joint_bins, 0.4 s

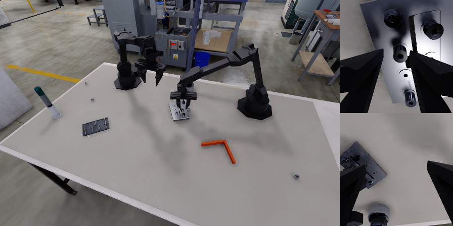R joints 53 23 52 -2 107 56, 337 -111 258, 1 -4 -100, -5 -100 4, 66. L joints 65 28 84 0 69 80, 255 46 51, -1 2 -100, 26 -97 -2, 28. Camera 967 231 738, -66 -25 -71, -34 94 -2

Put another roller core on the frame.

128 128 128 128 128 128 255 108 103 156 128 130 129 174
